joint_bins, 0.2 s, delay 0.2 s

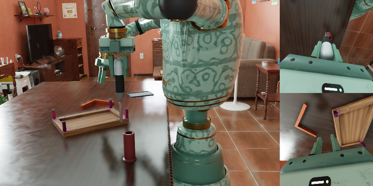R joints 58 75 -73 123 84 -78 59, 403 -329 163, 24 7 -97, -25 97 1, 29. L joints 104 55 -96 127 129 -105 -5, 371 212 301, -1 -2 -100, -94 34 0, 32. Torso joints 369. Base. Camera 487 1162 483, -18 -95 -26, -98 20 -3

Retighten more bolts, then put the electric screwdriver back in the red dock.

128 127 128 128 129 127 129 68 128 128 128 127 128 128 127 52 128 128 129 132
